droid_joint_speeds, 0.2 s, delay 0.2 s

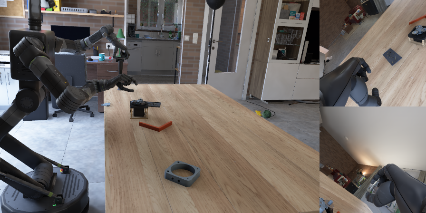R joints 50 38 -80 118 -51 -92 82, 528 -162 194, 86 -31 -41, 43 -1 90, 15, tips 15 26 124, 15 67 125, 6 44 74, -10 40 66, -21 39 60. L joints 70 62 -43 111 74 -83 21, 489 285 272, 0 -1 -100, -94 35 0, 27, tips 16 -17 106, 16 -76 107, 6 -43 74, -10 -40 66, -21 -39 59. Torso joints 264. Base. Camera 368 -1547 536, 21 93 -31, 98 -20 5

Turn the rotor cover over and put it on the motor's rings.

[-0.13, -0.13, -0.43, -0.15, -0.70, 0.11, 0.50, 0.85, 0.000, 0.000, 0.000, 0.000, 0.000, 0.000, 0.000, 0.000, 0.000, 0.000, 0.000, 0.000, 0.000, 0.000, 0.000, 0.02, 0.00, 0.01, 0.00, 0.01, -0.02, 0.00, 0.71, 0.000, 0.000, 0.000, 0.000, 0.000, 0.000, 0.000, 0.000, 0.000, 0.000, 0.000, 0.000, 0.000, 0.000, 0.000, -0.006, 0.000, 0.000, 0.00]
